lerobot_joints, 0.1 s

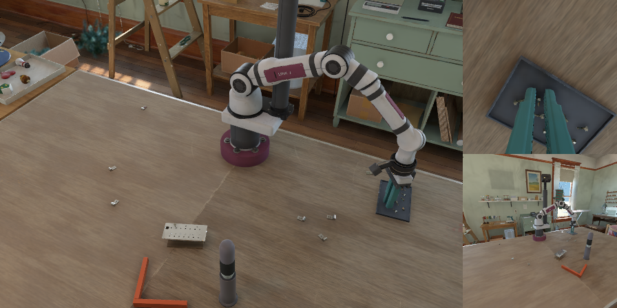R joints -86 57 75 -15 56 -53, 38 496 779, 0 0 -100, -84 -55 0, 10. Camera 989 457 1718, -66 -34 -67, -45 89 -1
{"j1.pos": -85.5, "j2.pos": 57.3, "j3.pos": 74.6, "j4.pos": -15.0, "j5.pos": 56.5, "j6.pos": -52.8, "grip.pos": 13}

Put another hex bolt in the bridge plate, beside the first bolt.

{"j1.pos": -85.5, "j2.pos": 57.9, "j3.pos": 74.6, "j4.pos": -14.7, "j5.pos": 55.5, "j6.pos": -52.5, "grip.pos": 13}
